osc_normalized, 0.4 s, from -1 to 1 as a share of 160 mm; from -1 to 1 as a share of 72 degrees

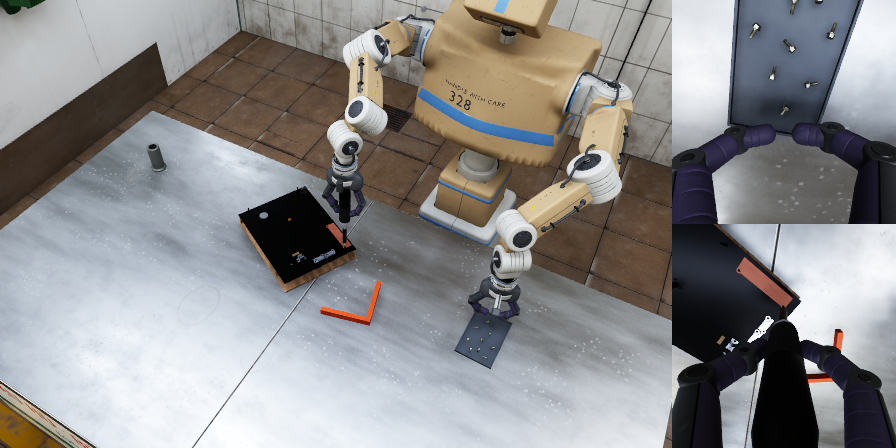R 518 -170 196, 0 1 -100, -22 98 1, 22, tips 0 -20 145, 0 19 146. L 494 255 36, 0 0 -100, 27 -96 0, 12, tips 0 14 130, 0 -14 131. Base. Camera 1356 362 1270, -55 -37 -75, -55 83 0

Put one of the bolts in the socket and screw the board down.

[0.009, 0.001, -0.077, 0.000, 0.009, 0.001, 0.88, 0.000, 0.000, 0.000, 0.000, 0.000, 0.000, 0.000, 0.000, 0.000, 0.000, 0.000, 0.000, 0.81, 0.000, 0.000, 0.000, 0.000, 0.000, 0.000, 0.000, 0.000, 0.000]
